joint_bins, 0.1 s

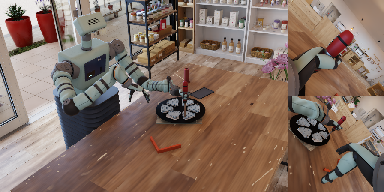R joints 71 49 -36 110 94 -101 60, 542 -100 217, 1 0 -100, 82 57 1, 81, tips 13 -11 103, 18 87 105, 3 89 105. L joints 47 12 -8 79 33 -27 95, 724 75 190, 50 -86 3, -86 -50 10, 0, tips 30 -54 86, 17 -31 58, 5 -31 57. Torso joints 184. Base. Camera 1442 -1170 1007, -55 68 -48, 80 60 -7

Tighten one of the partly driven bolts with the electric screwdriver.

128 128 128 128 128 128 128 255 128 128 128 128 128 128 128 128 128 128 128 127 126 128 130 127 0 128 128 128 128 128 128 128 128 128 128 128 128 128
